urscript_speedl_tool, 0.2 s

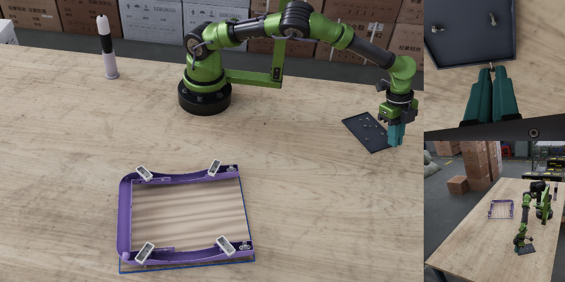R 515 928 916, 12 96 -24, 90 -1 44, 6. Camera 961, 0 71 70, 100 0 0

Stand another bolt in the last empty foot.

speedl(in_tool([-0.002, -0.001, 0.012, 0.05, -0.01, 0.17]), a=5)
rq_move(244)
